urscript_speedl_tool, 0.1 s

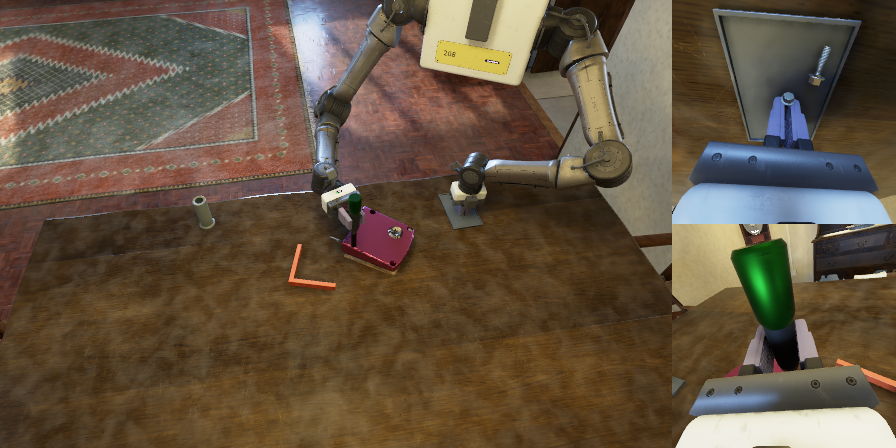R 38 921 770, 48 1 -88, -88 0 -48, 29. L 385 1079 940, 0 100 0, 100 0 6, 5. Base. Camera 1095, -1 77 63, 100 1 0

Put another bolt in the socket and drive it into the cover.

speedl(in_tool([0.029, 0.002, 0.000, 0.00, 0.00, 0.00]), a=5) # right
rq_move(207) # right
speedl(in_tool([0.000, 0.000, 0.000, 0.00, 0.00, 0.00]), a=5) # left
rq_move(255) # left
set_base([0.000, 0.000, 0.00])
